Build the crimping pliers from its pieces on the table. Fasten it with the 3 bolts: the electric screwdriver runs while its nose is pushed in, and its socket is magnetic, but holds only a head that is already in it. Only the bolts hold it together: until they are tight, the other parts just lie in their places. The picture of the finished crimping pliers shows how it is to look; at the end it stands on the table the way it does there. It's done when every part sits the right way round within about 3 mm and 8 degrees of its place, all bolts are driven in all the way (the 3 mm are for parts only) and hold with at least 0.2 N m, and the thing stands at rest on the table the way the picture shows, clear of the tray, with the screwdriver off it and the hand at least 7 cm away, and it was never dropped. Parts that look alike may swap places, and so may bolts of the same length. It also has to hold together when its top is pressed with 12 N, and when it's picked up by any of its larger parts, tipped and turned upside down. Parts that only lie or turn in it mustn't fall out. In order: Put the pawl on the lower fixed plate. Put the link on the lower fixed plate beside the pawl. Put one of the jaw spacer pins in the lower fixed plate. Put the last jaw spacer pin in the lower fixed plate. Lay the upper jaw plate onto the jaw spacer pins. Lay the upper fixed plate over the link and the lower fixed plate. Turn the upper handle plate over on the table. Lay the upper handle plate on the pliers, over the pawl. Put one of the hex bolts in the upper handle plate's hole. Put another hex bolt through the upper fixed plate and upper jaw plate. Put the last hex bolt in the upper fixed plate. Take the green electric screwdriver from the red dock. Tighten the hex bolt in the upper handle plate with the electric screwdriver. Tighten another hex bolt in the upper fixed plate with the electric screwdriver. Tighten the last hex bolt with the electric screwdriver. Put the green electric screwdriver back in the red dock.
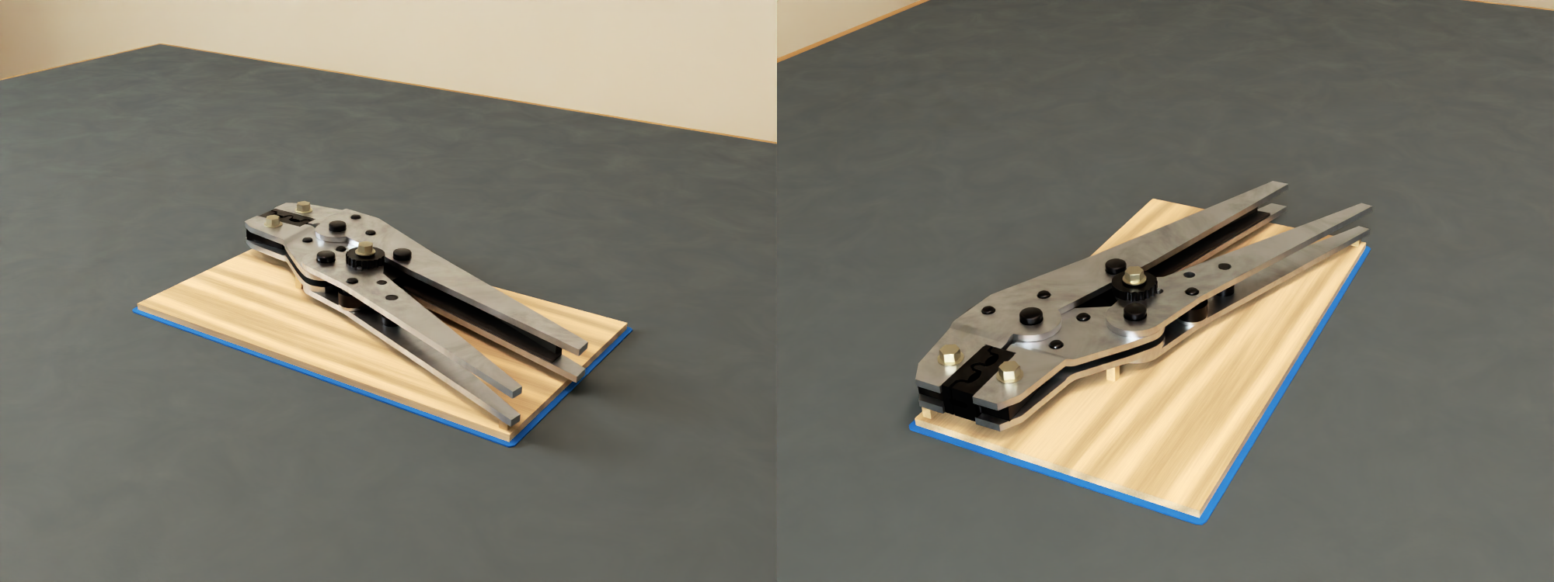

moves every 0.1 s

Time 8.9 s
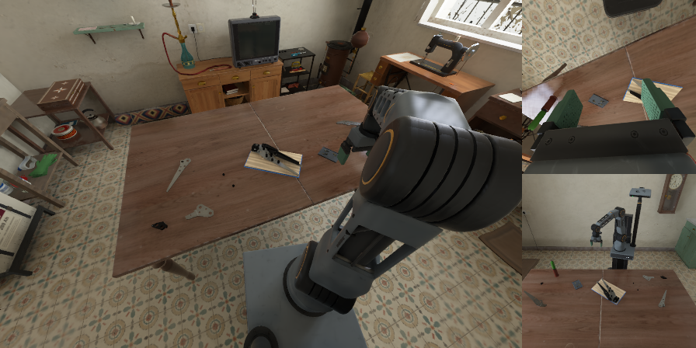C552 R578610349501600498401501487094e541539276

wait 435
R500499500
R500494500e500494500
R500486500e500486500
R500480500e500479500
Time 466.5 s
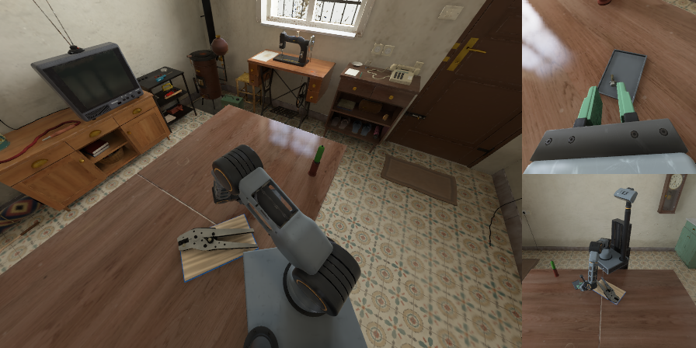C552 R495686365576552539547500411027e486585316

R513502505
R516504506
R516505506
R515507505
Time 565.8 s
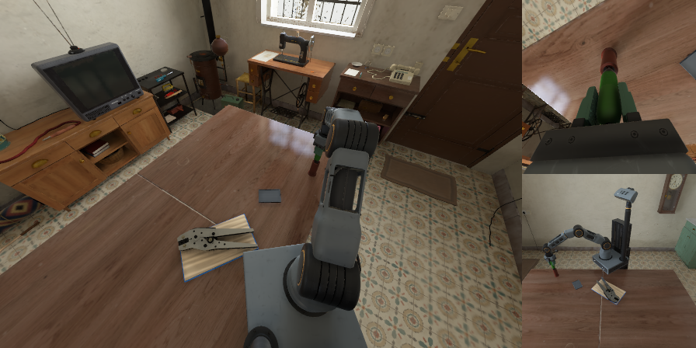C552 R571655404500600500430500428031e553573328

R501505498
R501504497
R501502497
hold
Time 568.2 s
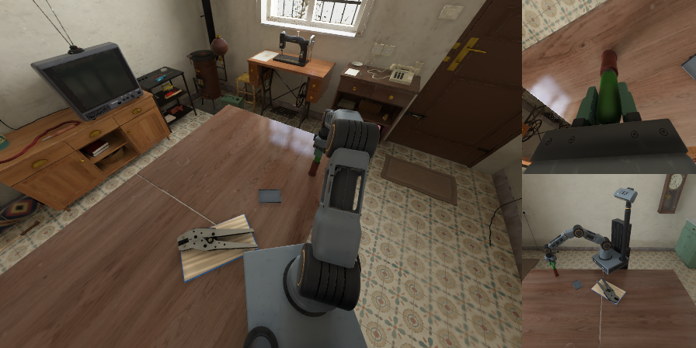C552 R572657403501600500430501428031e553572327

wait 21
R500501500500500501521
hold
hold
hold
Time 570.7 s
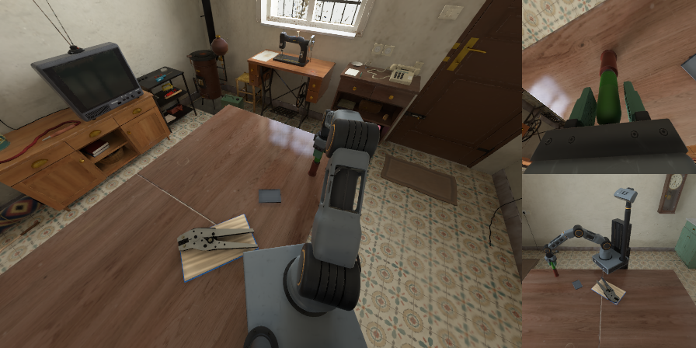C552 R572657403500600500430500428049e553573327

hold
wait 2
R499498499
R499496499
R499492499
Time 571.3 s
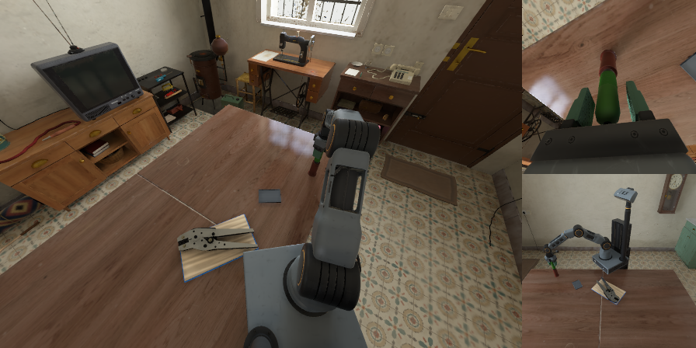C552 R572657403500600500430500428052e553572327

R500487500
R500479500
R500472501
R500467500
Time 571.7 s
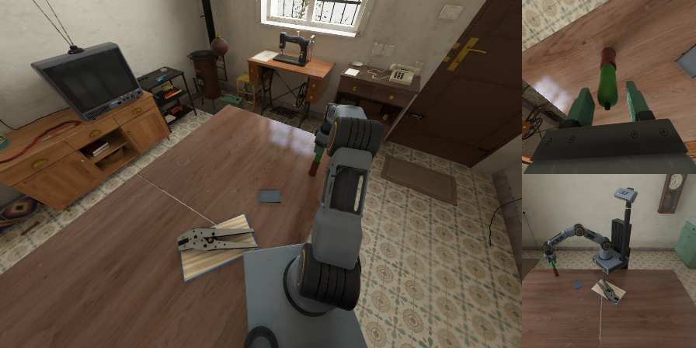C552 R571649403500600500430500428052e552569325

R500465499
R500466499
R500470499
R500478500
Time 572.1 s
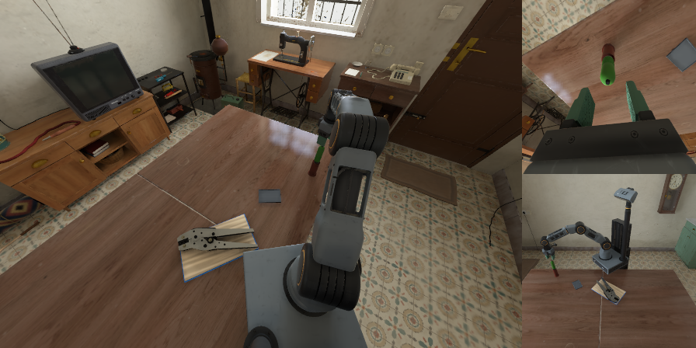C552 R572635403500600500430500428052e551565322

R500485500
R500492500
hold
hold
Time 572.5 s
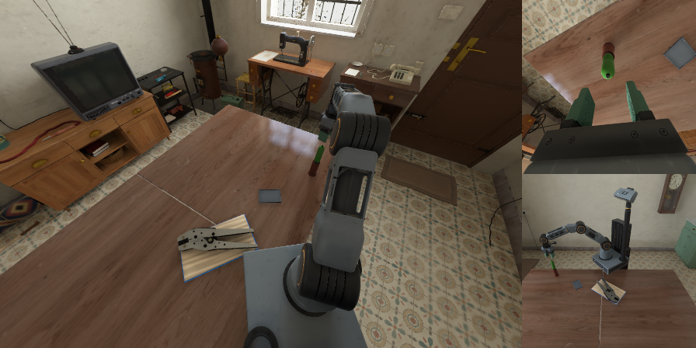C552 R572630403500600500430500428052e551564321

hold
hold
hold
hold
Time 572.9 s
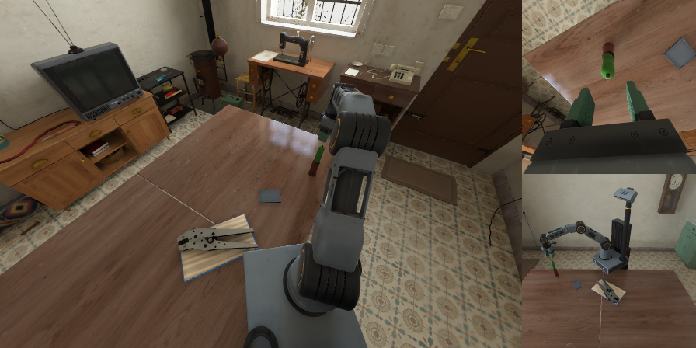C552 R572631403500600500430500428052e551564321

hold
hold
hold
hold
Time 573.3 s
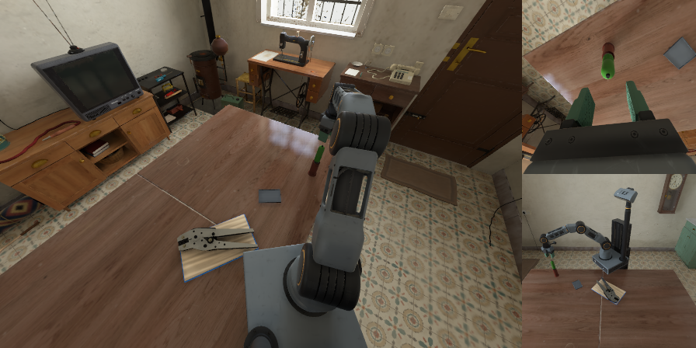C552 R572631403500600500430500428052e551564321

done
